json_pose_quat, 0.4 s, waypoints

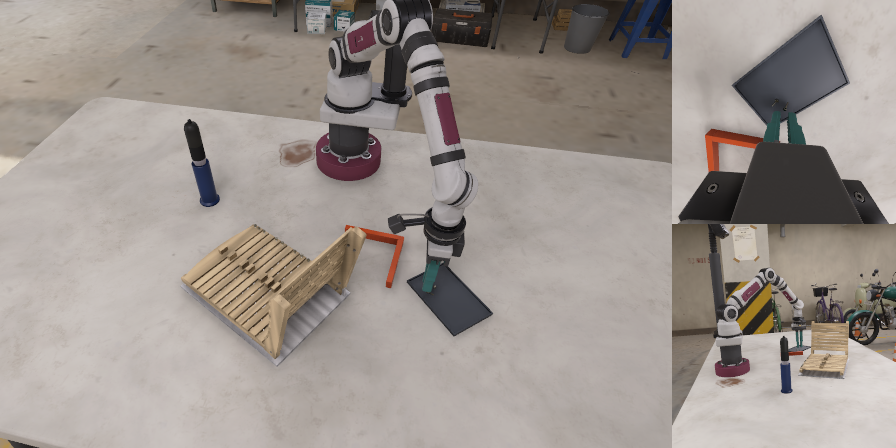R 394 236 37, 0 -4 -100, 100 6 -1, 10. Camera 993 191 765, -69 -16 -70, -22 98 -1
{"arm": {"position": [0.394, 0.236, 0.037], "rotation": [0.013, 0.687, 0.726, -0.017], "gripper": 0.010}}

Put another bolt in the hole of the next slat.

{"arm": {"position": [0.395, 0.239, 0.034], "rotation": [0.001, 0.689, 0.724, -0.005]}}
